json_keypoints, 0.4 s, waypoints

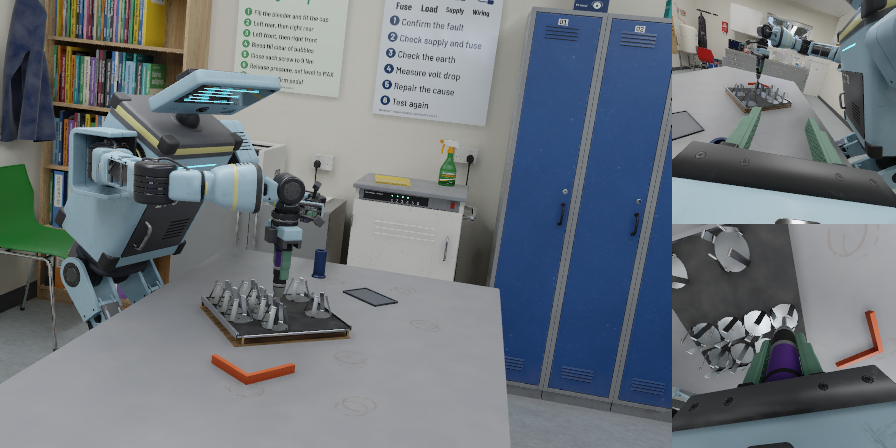R 595 -194 167, 1 1 -100, 81 -58 0, 33. L 286 402 191, 24 -97 1, -97 -24 0, 62. Base. Camera 1483 -1687 649, -44 88 -20, 88 47 11
{"right": {"points": [594.1, -194.8, 287.4, 573.5, -178.5, 167.4, 616.5, -209.5, 167.5]}, "left": {"points": [257.8, 519.0, 189.8, 246.2, 392.7, 190.6, 326.1, 412.2, 190.6]}, "base": [0.0, 0.0, 0.000]}

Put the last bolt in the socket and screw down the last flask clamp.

{"right": {"points": [594.6, -192.4, 282.3, 587.0, -186.1, 162.3, 603.2, -197.8, 162.3]}, "left": {"points": [257.6, 519.2, 190.1, 246.1, 392.9, 190.8, 326.0, 412.4, 190.9]}}
